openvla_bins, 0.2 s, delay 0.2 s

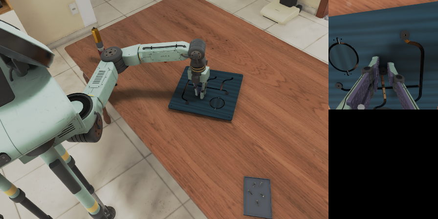R 169 -80 1320, 14 66 74, -89 -25 39, 17. Base. Camera 1014, -11 -64 -76

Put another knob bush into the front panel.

128 129 129 128 128 128 1 128 128 128
